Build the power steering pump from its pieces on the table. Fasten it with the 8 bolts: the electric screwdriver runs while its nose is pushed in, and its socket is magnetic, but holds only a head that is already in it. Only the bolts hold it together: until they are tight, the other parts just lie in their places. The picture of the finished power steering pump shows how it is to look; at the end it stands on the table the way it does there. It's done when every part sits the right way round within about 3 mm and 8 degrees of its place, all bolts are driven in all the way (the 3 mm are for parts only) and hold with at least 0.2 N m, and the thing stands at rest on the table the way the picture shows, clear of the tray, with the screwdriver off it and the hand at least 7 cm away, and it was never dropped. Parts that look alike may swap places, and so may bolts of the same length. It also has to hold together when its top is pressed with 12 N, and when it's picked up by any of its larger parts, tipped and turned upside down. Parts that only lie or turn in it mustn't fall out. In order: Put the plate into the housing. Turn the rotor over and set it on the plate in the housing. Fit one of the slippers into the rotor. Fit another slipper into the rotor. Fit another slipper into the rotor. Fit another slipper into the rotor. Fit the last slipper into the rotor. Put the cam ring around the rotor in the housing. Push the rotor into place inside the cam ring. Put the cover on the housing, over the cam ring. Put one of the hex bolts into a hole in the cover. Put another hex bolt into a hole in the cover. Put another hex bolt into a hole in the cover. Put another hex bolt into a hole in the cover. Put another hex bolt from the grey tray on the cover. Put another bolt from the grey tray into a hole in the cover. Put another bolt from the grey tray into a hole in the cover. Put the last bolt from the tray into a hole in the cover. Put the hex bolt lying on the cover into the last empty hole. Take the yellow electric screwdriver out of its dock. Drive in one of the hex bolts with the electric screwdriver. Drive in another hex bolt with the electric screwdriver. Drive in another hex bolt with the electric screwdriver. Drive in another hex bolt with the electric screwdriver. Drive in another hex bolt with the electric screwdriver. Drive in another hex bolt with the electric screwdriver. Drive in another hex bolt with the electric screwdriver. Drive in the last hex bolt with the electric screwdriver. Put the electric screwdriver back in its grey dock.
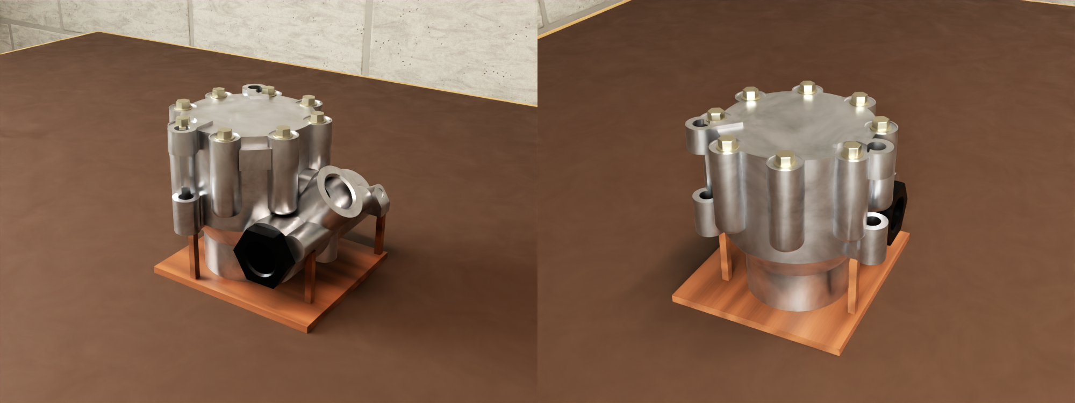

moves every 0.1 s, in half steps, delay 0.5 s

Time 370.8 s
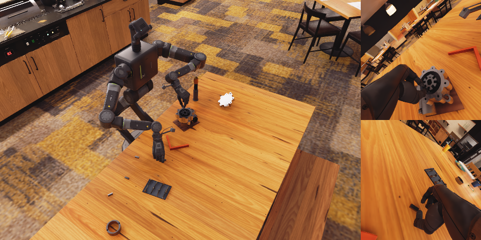C542 R465838531500600499514499401010t517529606i518565608m506543574r490540566l479539560e383773559 L499805627507599490425512565000t516463624i516445625m507455564r490458557l479459552e530760708

hold
L498502502500502500500
L498498500500504500500
L498498500498508500500
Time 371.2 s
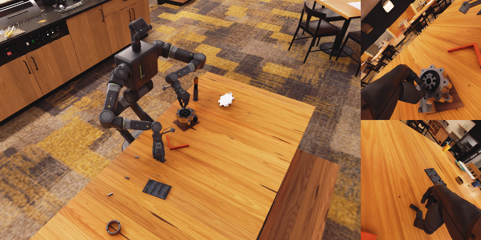C542 R465838531500600499514499401010t517529606i518565608m506543574r490540566l479539560e383773559 L499807627506600496424508565000t516463624i516445625m507455564r490458557l479459552e530760706

L498496502498514500500
L498498504498520500500
L498498504498522500500e509488522
L500498502498524500500
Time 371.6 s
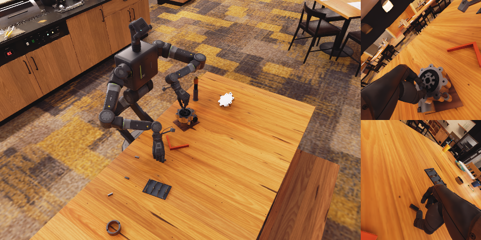C542 R465838531500600499514499401010t517529606i518565608m506543574r490540566l479539560e383773559 L499808627506600496425507566000t516463624i516445625m507455564r490458557l479459552e530761706

L500498502498526500500
L500498502498524500500
L500498502498522500500
L500498500498520500500
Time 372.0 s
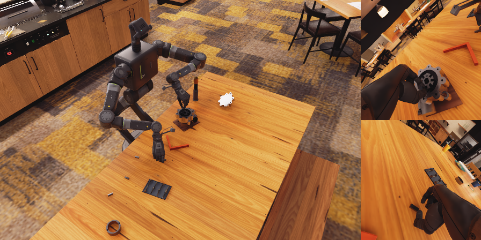C542 R465838531500600499514499401010t517529606i518565608m506543574r490540566l479539560e383773559 L498808627506600494433508574000t516463624i516445625m507455564r490458557l479459552e531760710

L502498500498520500500
L502498500498518500500
L502498502498516500500
L500498502498510500500
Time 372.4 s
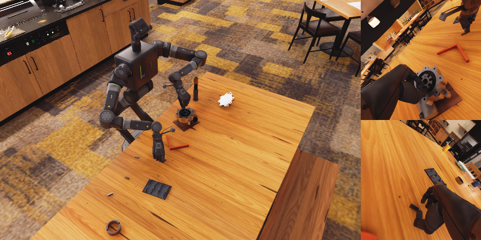C542 R465838531500600499514499401010t517529606i518565608m506543574r490540566l479539560e383773559 L498808627505600492446509584000t515463624i516445625m507455564r490458557l479459552e532758714

hold
hold
hold
hold
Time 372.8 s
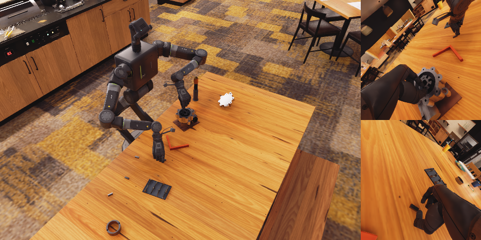C542 R465838531500600499514499401010t517529606i518565608m506543574r490540566l479539560e383773559 L499808626504599491457510590000t515463624i516445625m507455564r490458557l479459552e533758718

hold
hold
hold
hold
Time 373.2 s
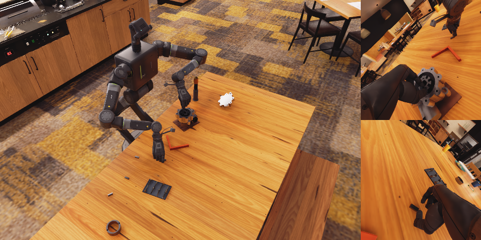C542 R465838531500600499514499401010t517529606i518565608m506543574r490540566l479539560e383773559 L499808626504599490459510591000t515463624i516445625m507455564r490458557l479459552e533758719

hold
hold
hold
hold
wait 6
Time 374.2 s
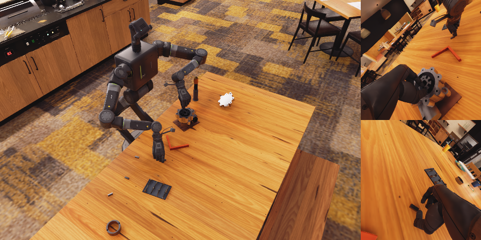C542 R465838531500600499514499401010t517529606i518565608m506543574r490540566l479539560e383773559 L499808626504599490459510590000t515463624i516445625m507455564r490458557l479459552e533758719

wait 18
L500500502
L500502502500502500500
L500504502
L500504504496502498500
L500504504494502498500
L498506502t501494498
L500506500
L500506500502500500500
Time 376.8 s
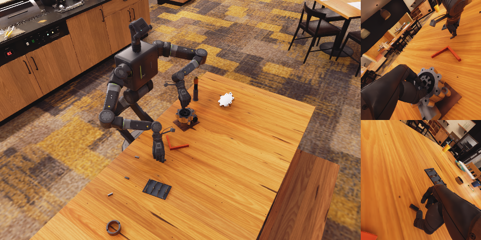C542 R465838531500600499514499401010t517529606i518565608m506543574r490540566l479539560e383773559 L499808626504599490459510591000t515463624i516445625m507455564r490458557l479459552e533758719

L500504500504500500500
L500500502
hold
hold
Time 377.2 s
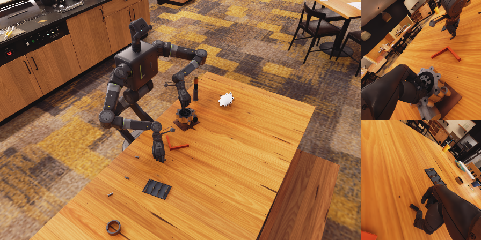C542 R465838531500600499514499401010t517529606i518565608m506543574r490540566l479539560e383773559 L499810626505599488460513591000t515463624i516445625m507455564r490458557l479459552e533760720

hold
hold
hold
hold
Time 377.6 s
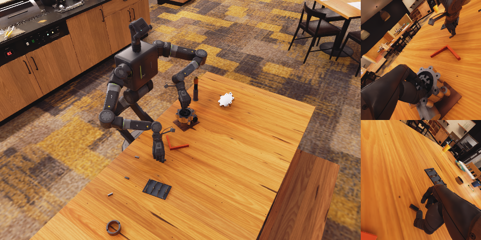C542 R465838531500600499514499401010t517529606i518565608m506543574r490540566l479539560e383773559 L499811626505599490460511591000t515463624i516445625m507455564r490458557l479459552e533759719

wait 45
Lt502494498
hold
hold
hold
hold
hold
